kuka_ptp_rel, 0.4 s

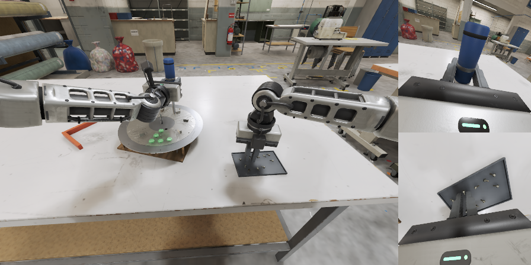R joints 87 44 -92 98 -93 86 69, 462 -195 17, 0 0 -100, -26 -97 0, 9. L joints 98 22 -116 82 -11 -45 -59, 700 49 187, 97 -26 -1, -26 -97 0, 34. Torso joints 266. Base. Head -4 38. Camera 126 -6 391, 78 -6 -62, -7 -100 0

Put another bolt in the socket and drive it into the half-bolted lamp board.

R: PTP_REL {A1 -0.22, A2 0.12, A3 -0.09, A4 -0.02, A5 -0.17, A6 -0.22, A7 -0.13}
R: GRIP(9.7)
L: PTP_REL {A1 -0.13, A2 0.18, A3 0.01, A4 0.68, A5 -0.11, A6 -0.56, A7 -0.08}
L: GRIP(0.0)
